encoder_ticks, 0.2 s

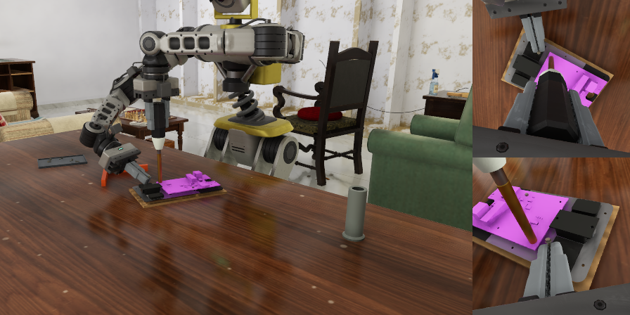R joints 56 12 -74 49 -56 63 -93, 482 64 794, -22 84 -49, 97 25 0, 2. L joints 95 29 -94 95 -86 88 -30, 453 92 946, 0 0 -100, -99 10 0, 34. Torso joints 390. Base. Camera 1193 1008 1194, -73 -63 -28, -66 75 2
2689,2179,1203,2604,1408,2769,985,2,3124,2373,980,3129,1069,3051,1712,34,390,0,0,2048

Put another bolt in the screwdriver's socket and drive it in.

2689,2184,1200,2613,1405,2767,990,0,3142,2370,992,3130,1085,3069,1717,1,390,0,0,2048
